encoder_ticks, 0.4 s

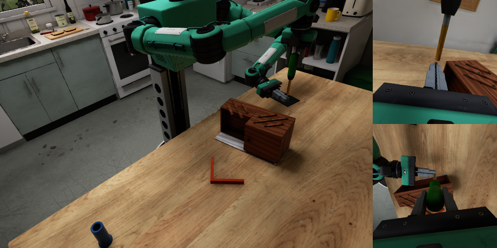R joints 96 -1 -82 72 -87 99 -24, 591 126 1126, 1 0 -100, 99 14 0, 34. L joints 62 44 -103 123 -32 -74 103, 584 127 951, 97 -18 -14, -18 -98 0, 2. Torso joints 673. Base. Camera 1002 -740 1544, -63 47 -61, 65 75 -10
3139,2033,1114,2871,1057,3178,1777,34,2750,2551,879,3442,1688,1206,3220,2,673,0,0,2048

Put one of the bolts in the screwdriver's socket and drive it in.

3130,2035,1108,2877,1051,3170,1780,0,2750,2552,880,3443,1689,1207,3219,0,673,0,0,2048
